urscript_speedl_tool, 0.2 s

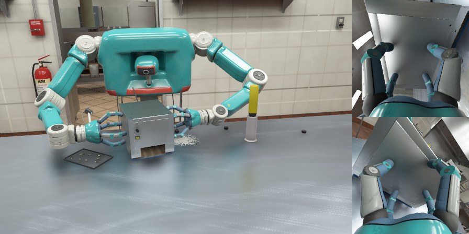R -209 381 966, 95 1 32, 32 -1 -95, 90, tips 0 -52 123, 52 0 123, 0 51 124, -51 0 124. L -37 382 1025, -94 0 -33, -25 66 71, 90, tips 0 52 123, 51 0 123, 0 -52 123, -51 0 123. Base. Camera 1229, -1 33 94, 100 2 0

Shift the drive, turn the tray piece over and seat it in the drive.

speedl(in_tool([-0.011, -0.002, -0.005, 0.00, 0.00, 0.00]), a=5) # right
rq_move(73) # right
set_thumb([0.000, 0.000, 0.000]) # right
set_index([0.000, 0.000, 0.000]) # right
set_middle([0.000, 0.004, -0.007]) # right
set_ring([-0.005, 0.000, -0.006]) # right
speedl(in_tool([-0.003, 0.003, 0.000, 0.02, -0.01, 0.01]), a=5) # left
rq_move(74) # left
set_thumb([0.000, 0.000, 0.000]) # left
set_index([0.000, 0.000, 0.000]) # left
set_middle([0.000, 0.000, 0.000]) # left
set_ring([0.000, 0.000, 0.000]) # left
set_base([0.000, 0.000, 0.00])
